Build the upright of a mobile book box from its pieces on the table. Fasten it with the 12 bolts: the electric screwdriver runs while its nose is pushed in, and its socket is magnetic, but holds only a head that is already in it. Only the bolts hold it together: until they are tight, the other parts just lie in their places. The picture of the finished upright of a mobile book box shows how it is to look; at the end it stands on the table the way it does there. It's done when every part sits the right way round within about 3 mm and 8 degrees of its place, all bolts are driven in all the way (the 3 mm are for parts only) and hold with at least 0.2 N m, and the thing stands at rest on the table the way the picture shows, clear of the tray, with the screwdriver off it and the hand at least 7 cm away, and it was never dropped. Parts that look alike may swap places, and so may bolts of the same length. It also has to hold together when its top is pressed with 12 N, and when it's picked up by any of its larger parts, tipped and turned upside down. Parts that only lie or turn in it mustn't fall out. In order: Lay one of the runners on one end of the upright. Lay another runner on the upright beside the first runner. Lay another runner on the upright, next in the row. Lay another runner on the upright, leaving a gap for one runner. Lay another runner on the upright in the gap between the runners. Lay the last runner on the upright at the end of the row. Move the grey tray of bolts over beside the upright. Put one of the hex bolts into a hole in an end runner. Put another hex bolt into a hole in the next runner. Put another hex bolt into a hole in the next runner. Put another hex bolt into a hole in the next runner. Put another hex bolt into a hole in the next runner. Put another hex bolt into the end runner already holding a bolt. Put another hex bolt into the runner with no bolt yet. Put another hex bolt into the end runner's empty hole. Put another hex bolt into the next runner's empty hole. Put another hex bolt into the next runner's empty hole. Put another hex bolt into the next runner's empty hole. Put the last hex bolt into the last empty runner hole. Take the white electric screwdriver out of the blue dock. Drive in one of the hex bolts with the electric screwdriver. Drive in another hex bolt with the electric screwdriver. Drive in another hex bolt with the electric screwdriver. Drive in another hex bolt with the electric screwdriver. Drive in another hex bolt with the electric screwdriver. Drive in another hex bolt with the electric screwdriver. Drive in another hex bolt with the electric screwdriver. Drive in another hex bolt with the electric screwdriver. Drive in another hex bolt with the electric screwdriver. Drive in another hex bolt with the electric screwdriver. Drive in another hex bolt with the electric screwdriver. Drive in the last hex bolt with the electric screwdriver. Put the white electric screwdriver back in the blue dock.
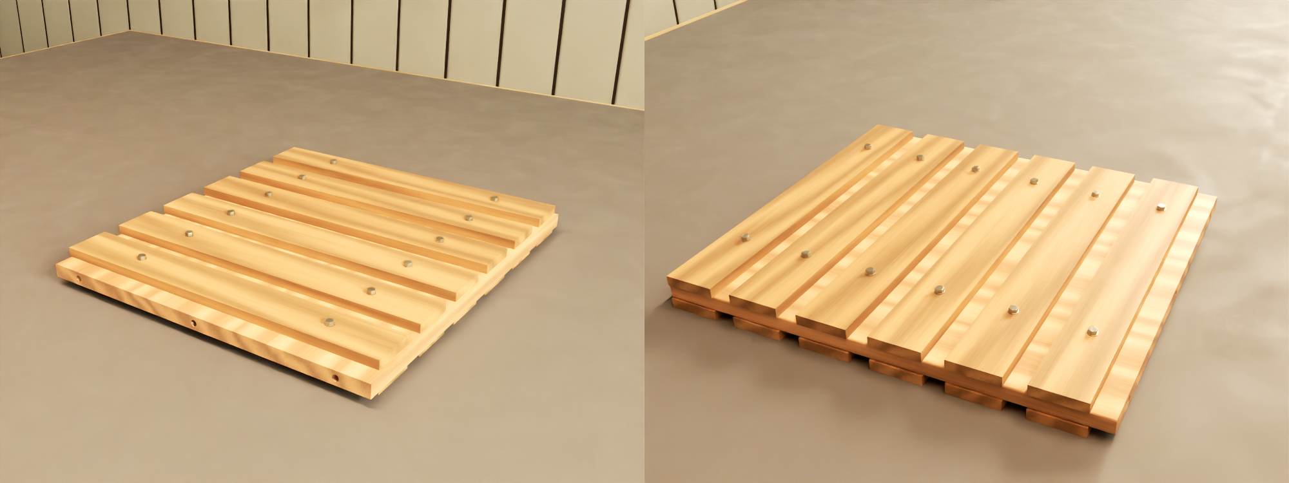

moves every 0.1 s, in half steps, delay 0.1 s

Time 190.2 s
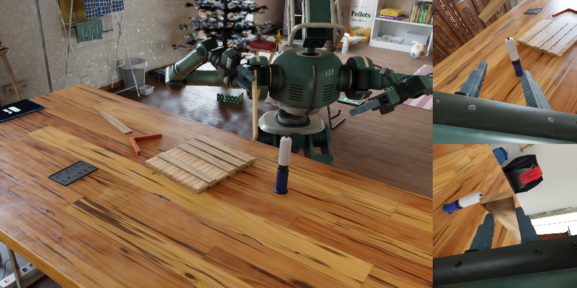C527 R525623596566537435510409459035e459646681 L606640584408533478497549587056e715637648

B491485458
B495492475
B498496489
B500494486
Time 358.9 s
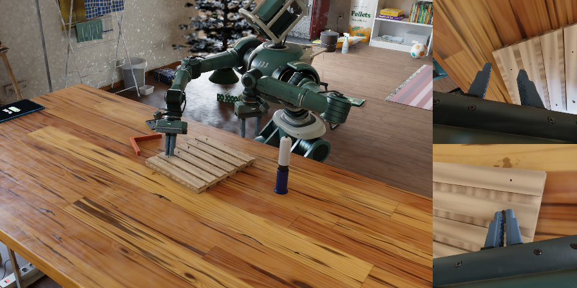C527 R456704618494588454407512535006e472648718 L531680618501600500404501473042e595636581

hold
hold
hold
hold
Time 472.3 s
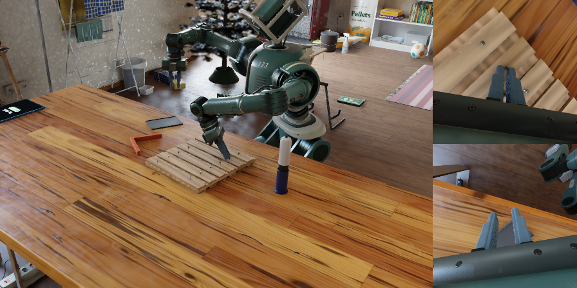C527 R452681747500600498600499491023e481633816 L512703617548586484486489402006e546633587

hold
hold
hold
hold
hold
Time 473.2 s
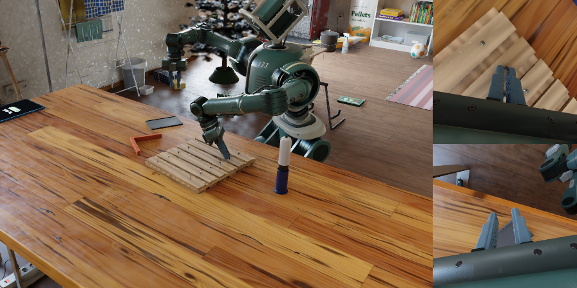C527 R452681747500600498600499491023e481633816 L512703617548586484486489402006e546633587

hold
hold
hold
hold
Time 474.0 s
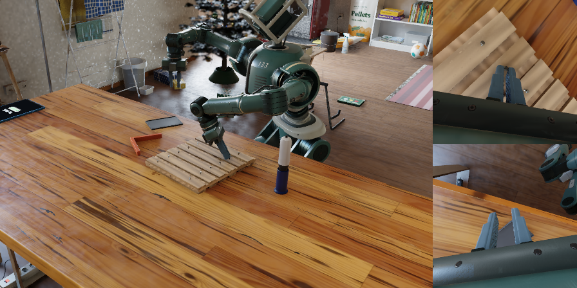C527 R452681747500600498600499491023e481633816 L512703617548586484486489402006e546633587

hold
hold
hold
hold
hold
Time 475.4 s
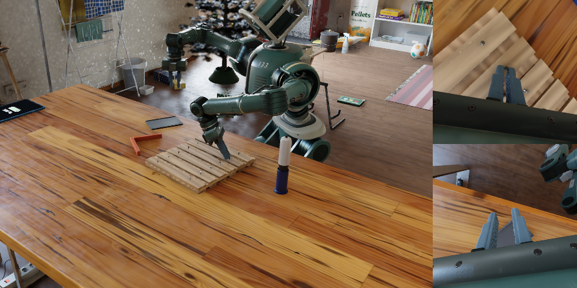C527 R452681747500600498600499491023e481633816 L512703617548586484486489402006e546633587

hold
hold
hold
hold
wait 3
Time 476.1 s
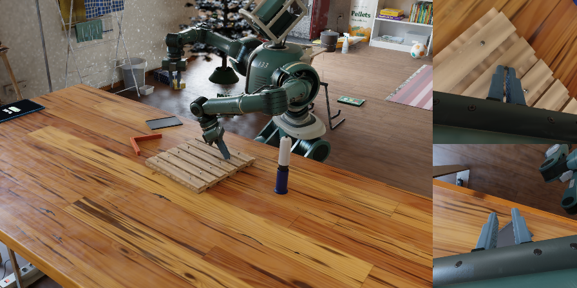C527 R452681747500600498600499491023e481633816 L512703617548586484486489402006e546633587

hold
hold
hold
hold
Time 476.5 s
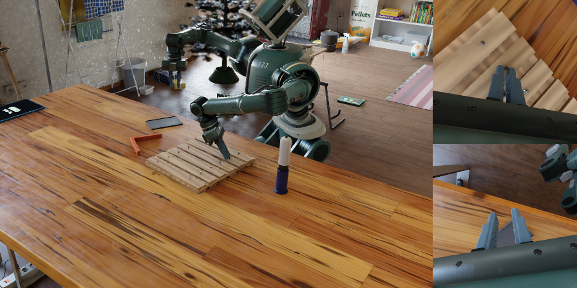C527 R452681747500600498600499491023e481633816 L512703617548586484486489402006e546633587

hold
hold
hold
hold
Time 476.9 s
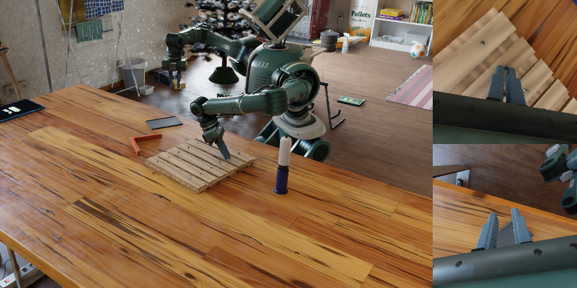C527 R452681747500600498600499491023e481633816 L512703617548586484486489402006e546633587

hold
hold
hold
hold
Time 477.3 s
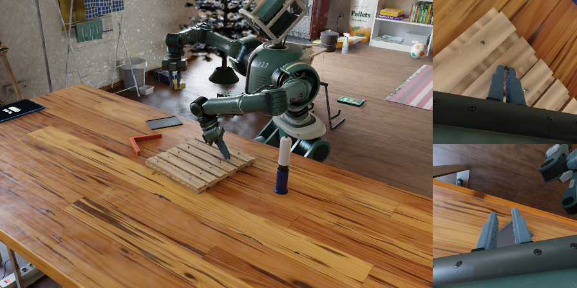C527 R452681747500600498600499491023e481633816 L512703617548586484486489402006e546633587

hold
hold
hold
hold
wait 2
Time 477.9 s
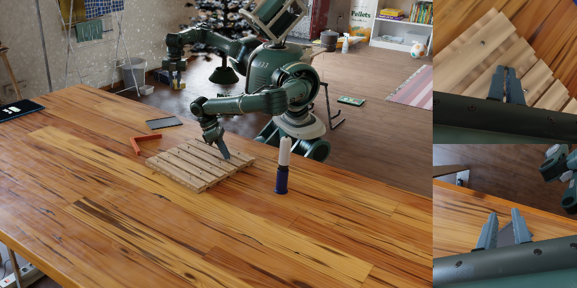C527 R452681747500600498600499491023e481633816 L512703617548586484486489402006e546633587

hold
hold
hold
hold
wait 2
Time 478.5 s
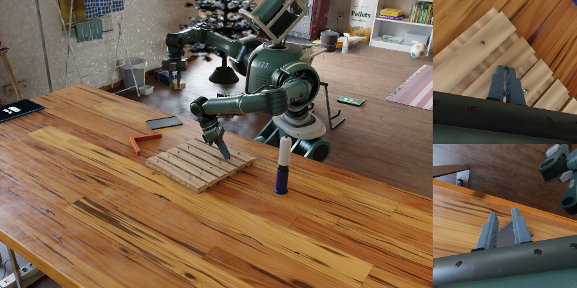C527 R452681747500600498600499491023e481633816 L512703617548586484486489402006e546633587

hold
hold
hold
hold
hold
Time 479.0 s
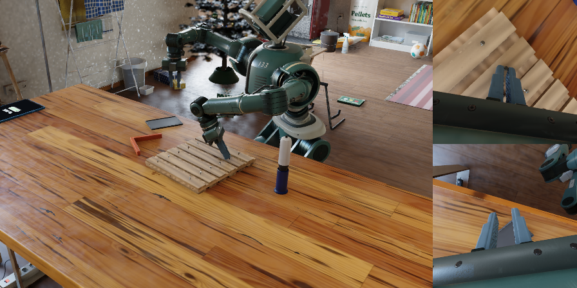C527 R452681747500600498600499491023e481633816 L512703617548586484486489402006e546633587

hold
hold
hold
hold
hold
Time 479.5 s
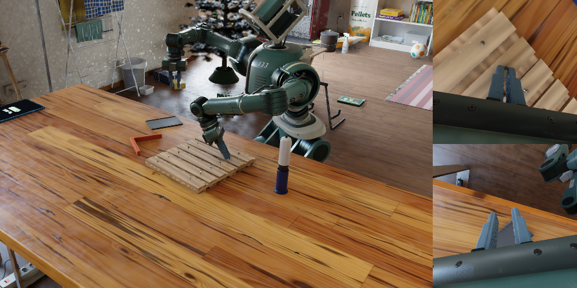C527 R452681747500600498600499491023e481633816 L512703617548586484486489402006e546633587

hold
hold
hold
hold
hold
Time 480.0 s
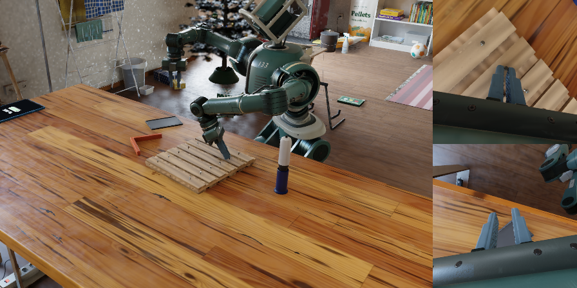C527 R452681747500600498600499491023e481633816 L512703617548586484486489402006e546633587

hold
hold
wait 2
L500500500500500500514
L500502500500500500508
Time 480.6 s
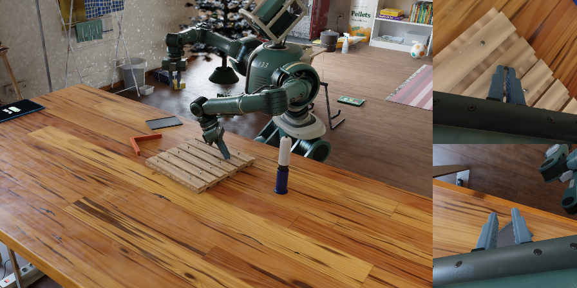C527 R452681747500600498600499491023e481633816 L512703617548586484486489402007e546633587

L500498500
L502486500
L500468500502500504500
L496454502507500516500
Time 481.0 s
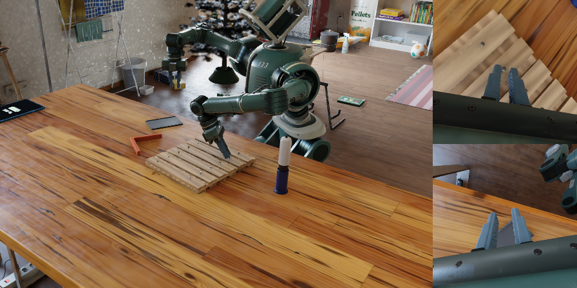C527 R452681746501600498600499491023e481633816 L512700617548586484486489402014e546633587

L494452502511500528500
L492464502511500532500
L492478502509500530500
L494488502507500522500
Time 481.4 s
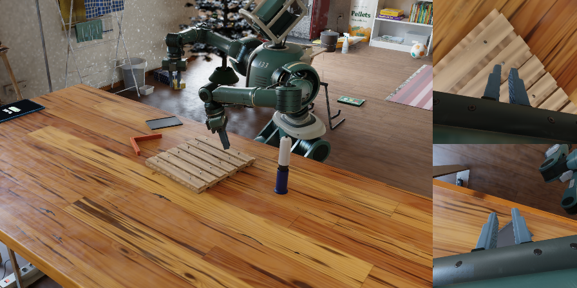C527 R452681747500600498600499491023e481633816 L511692617529595490488493401014e556630584

L498492502505500514500
hold
L500500500
hold
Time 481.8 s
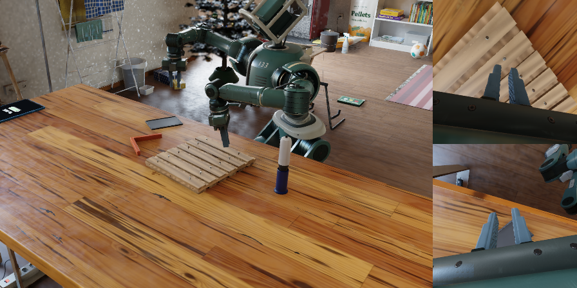C527 R452681747501600498600499491023e481633816 L510690618520598493488495401014e563630582

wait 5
L500498500
R500490500e500488500 L500490500e502484500
R500474500e500470500 L500474500e502468500
R500458500e500456500 L500460500e500456500
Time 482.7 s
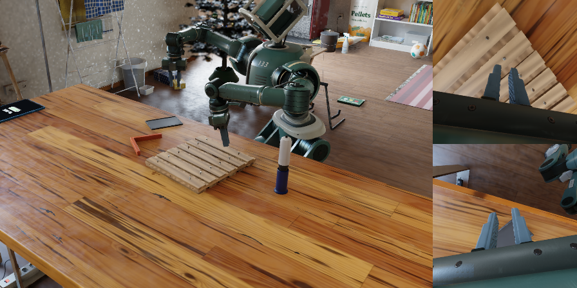C527 R452679747501600498600499491023e481632816 L510689617521598493488495401014e562629582

R500454500e500452500 L500454500e500452500
R500456500e500454500 L500454500e500454500
R500464500e500462500 L500464500e500464500
R500480500 L500480500
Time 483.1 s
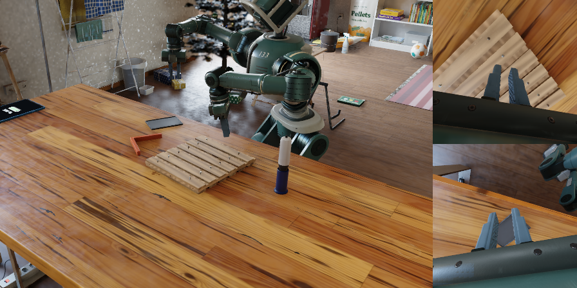C527 R452670747500600498600499491023e481622816 L510679618521598493488495401014e562619582

hold
hold
hold
hold
hold
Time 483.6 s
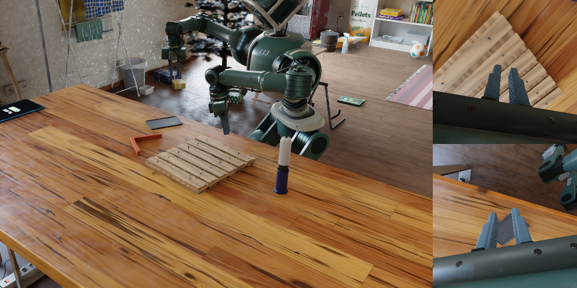C527 R452668747500600498600499491023e481620816 L510677618521598493488495401014e562617582

hold
B502499506
B505496517
B510492531
B514489545
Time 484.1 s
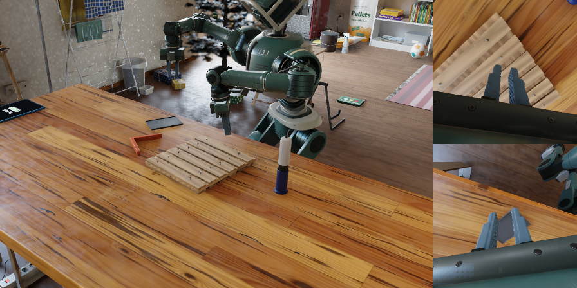C527 R449668743500600498600499494023e478620814 L512677616521598494491495400014e564617582

B517487556
B520485564
B522484570
B523483573
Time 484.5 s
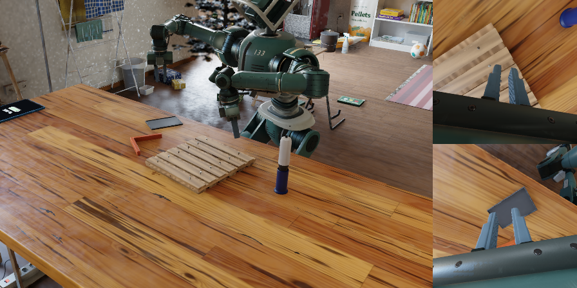C527 R436668724501600498599499512023e454620800 L520677610522598497509495401014e577617585

B523483573
B522484570
B520486563
B517488554
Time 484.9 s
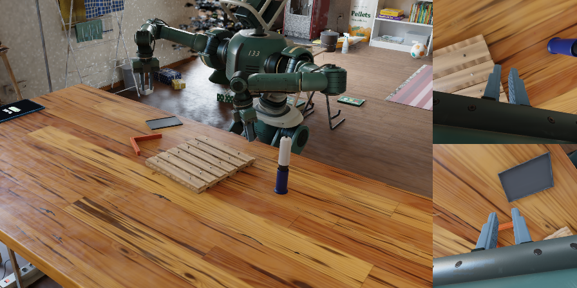C527 R425668697501600499594499533023e426619775 L532677604522598502530495405014e593617592

B513490543
B509493531
B505496516
hold
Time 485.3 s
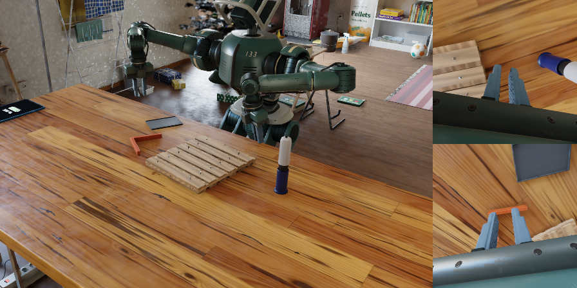C527 R422668682501600499590499544023e412619757 L539677602521598505541495409014e602617598

hold
hold
hold
hold
hold
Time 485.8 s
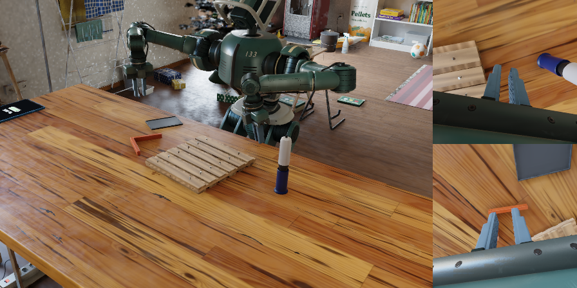C527 R422668681501600499590499544023e411620756 L539677602521598505541495409014e602617599

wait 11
L500500500500500500540
L502486496500504500540
L506466492502508502540
L511440482502514504538
L515420475504520506500
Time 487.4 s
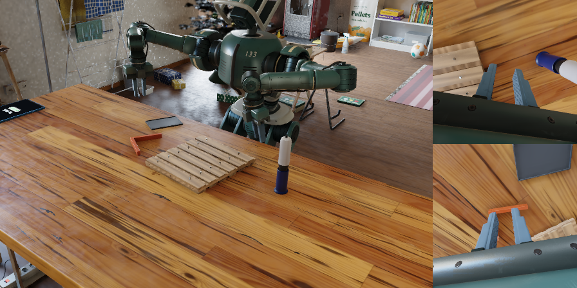C527 R422668681501600499590499544023e411620756 L539674601521598505539496408033e603616599

L520416465504532508500
L526420457506544510500
L530442451506554510500
L532468449503560512500
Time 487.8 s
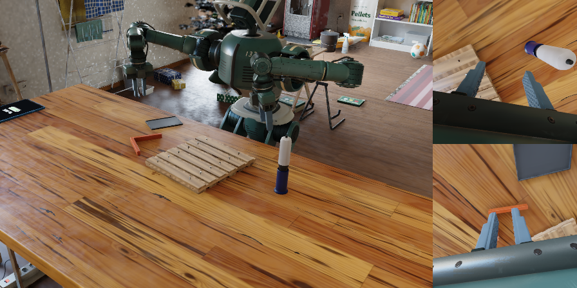C527 R422668682501600499590499544023e411620756 L544656594515599503516501401062e609614602

L532486447503562512500e533510515
L532496447501562512500
L534500447499560512500
L534502445500556510500
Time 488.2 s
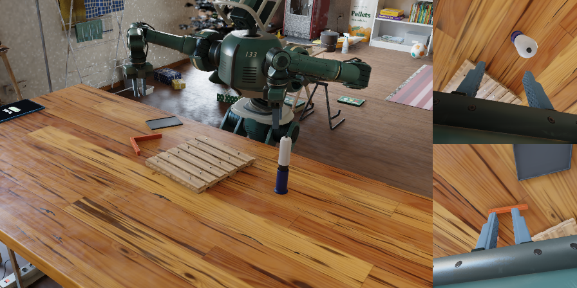C527 R422668682501600499590499544023e411620756 L551652582506600501471503404062e616617605

L526508457500542508500
L515518477498524504500
L506518490498510502500
hold
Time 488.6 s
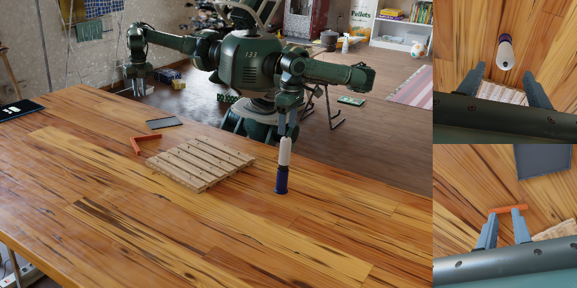C527 R422668681501600499590499544023e411620756 L557654574500600500443500418062e620620607

hold
hold
hold
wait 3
L500514500
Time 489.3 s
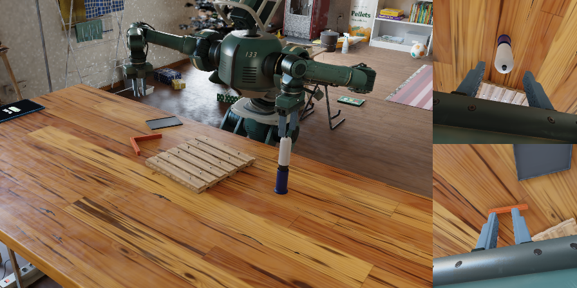C527 R422668681501600499590499544023e411620756 L557655573499600499442499419062e621621607

L500532502
L500552502
L498566500
L500570500
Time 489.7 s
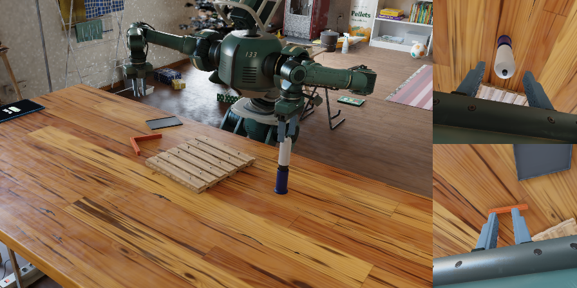C527 R422668681501600499590499544023e411620756 L557661573499600499442499419062e622623608

L500566500
L500552500e504504502
L500536500500500498500
L502518500
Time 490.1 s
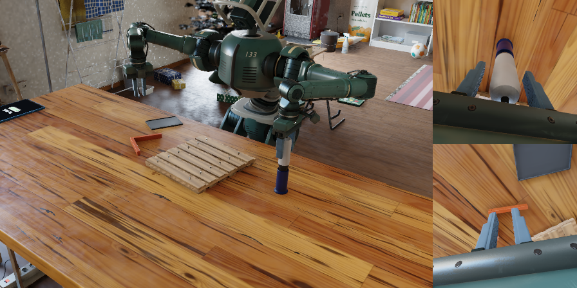C527 R422668681501600499590499544023e411620756 L557675573500600500442499419062e623626608

L500508500
hold
hold
L500500500500500500460
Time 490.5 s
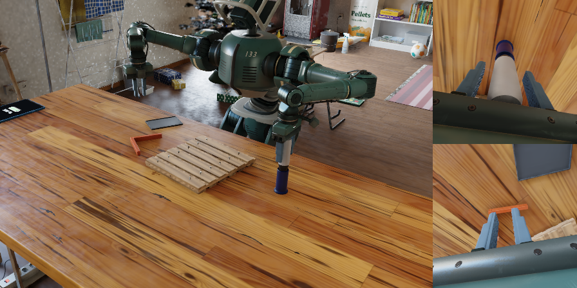C527 R422668682501600499590499544023e411620756 L557678573500600500442500419062e623626608

L500500500500500500460
L500500500500500500460
L500500500500500500460
L500500500500500500462
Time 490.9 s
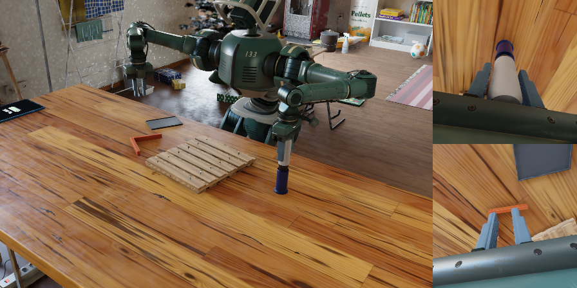C527 R422668682501600499590499544023e411620756 L557678573500600500442500419038e623626608

hold
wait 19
L500498500
L500482500
L502462500
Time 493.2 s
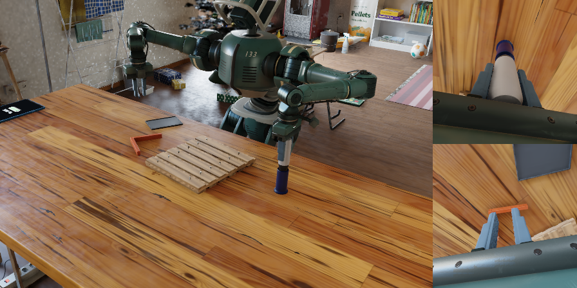C527 R422668681501600499590499544023e411620756 L557678573500600500442500419037e623626608

L500434500
L500418500
L498414500
L498418504
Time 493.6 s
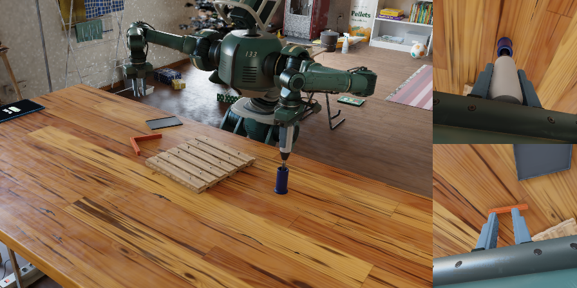C527 R422668681501600499590499544023e411620756 L557663573500600500442500419037e622623608

L481436521
L462458542500504500500
L447484560500506500500
L439502571500506500500e474480489
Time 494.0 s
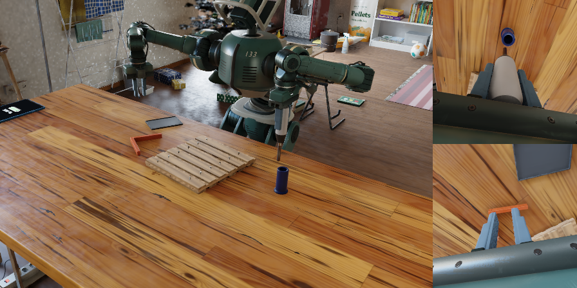C527 R422668681501600499590499544023e411620756 L551651580500600500440500420037e618619606

L435512577500508500500
L435514577500508500500
L435514575500508500500
L435514575500506502500e449478484
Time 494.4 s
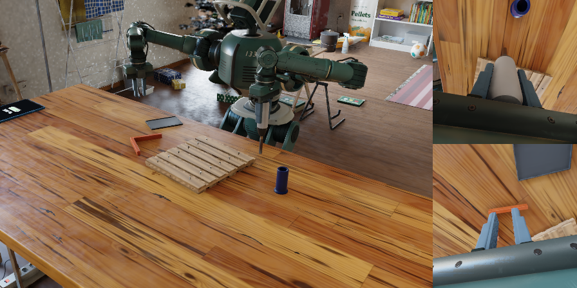C527 R422668681501600499590499544023e411619756 L537654596501600499436500423037e611615603

L435514577502506502500
L435514577502508500500
L433512577500508500500
L433510575500508500500e418474492
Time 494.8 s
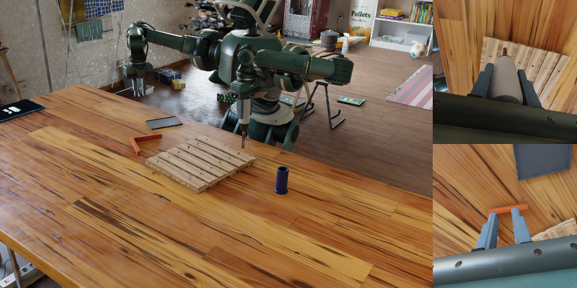C527 R422668681501600499590499544023e411619756 L523658612501600499432500427037e598611599

L435510575500508500500
L435510575500506502500
L435508575500506502500
L437508575500506500500e405480514
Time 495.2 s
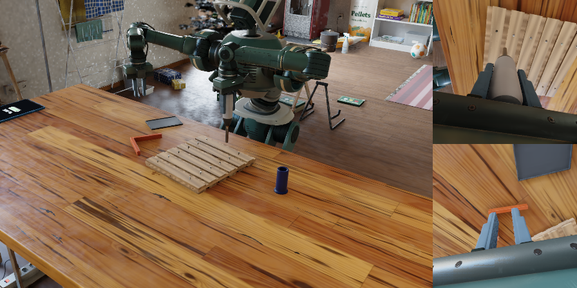C527 R422668681501600499590499544023e411620756 L509660629501600498428499430037e579606598

L435508577502508500500
L437510575502508500500
L441514570500506500500
L449516558500506502500e427494529
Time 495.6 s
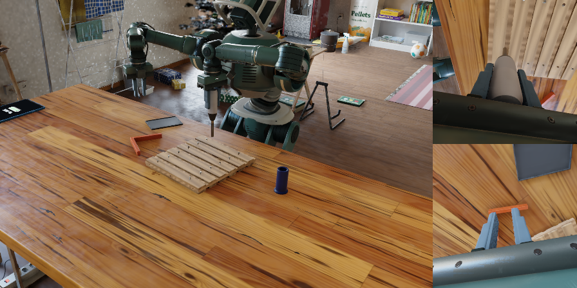C527 R422668681501600499590499544023e411620756 L495663645501600499425500434037e558603602

L466518539500504502500
L483520517
L494514506
L500504500
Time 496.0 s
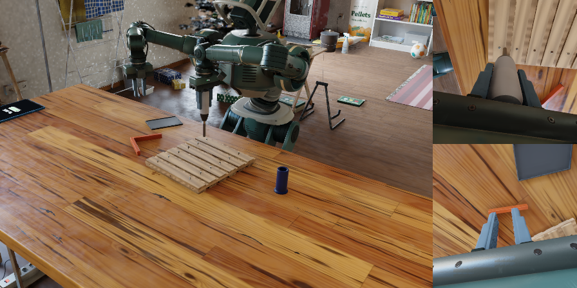C527 R422668681501600499590499544023e411619756 L488668652501600498423500436037e546603606

hold
hold
L500498500
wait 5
L504498504
L509500512
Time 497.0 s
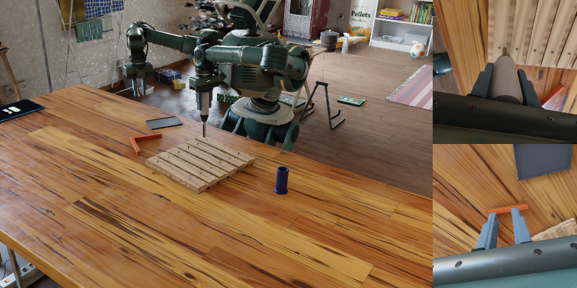C527 R422668681501600499590499544023e411619756 L488668652501600498423500436037e546603606

L511502517
L509508514
L506510508
L504508502
